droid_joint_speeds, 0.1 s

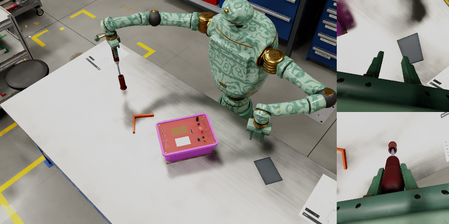R joints 98 56 -74 50 125 -128 -128, 541 -551 303, 0 -1 -100, -22 -97 1, 35. L joints 85 90 -84 127 118 -102 98, 344 403 201, 0 0 -100, -50 87 0, 40. Torso joints 324. Base. Camera 1219 861 1521, -38 -52 -76, -76 65 -6

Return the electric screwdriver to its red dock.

[-0.20, 0.08, 0.05, 0.13, -0.12, 0.23, -0.09, 0.80, 0.00, 0.00, 0.00, 0.00, 0.00, 0.00, 0.00, 0.64, 0.000, 0.000, 0.000, 0.00]
